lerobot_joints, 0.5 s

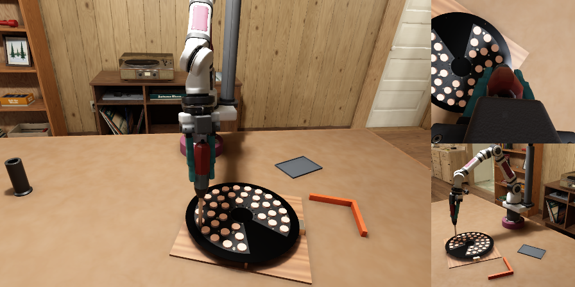R joints 9 24 101 -6 48 -34, 452 -54 184, 26 3 -97, 14 -99 0, 32. Camera 951 -117 520, -88 16 -46, 16 99 4
{"j1.pos": 9.1, "j2.pos": 23.6, "j3.pos": 100.9, "j4.pos": -6.0, "j5.pos": 48.1, "j6.pos": -34.1, "grip.pos": 40}

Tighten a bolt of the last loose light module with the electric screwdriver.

{"j1.pos": 8.9, "j2.pos": 23.8, "j3.pos": 101.2, "j4.pos": -5.8, "j5.pos": 47.6, "j6.pos": -33.8, "grip.pos": 25}
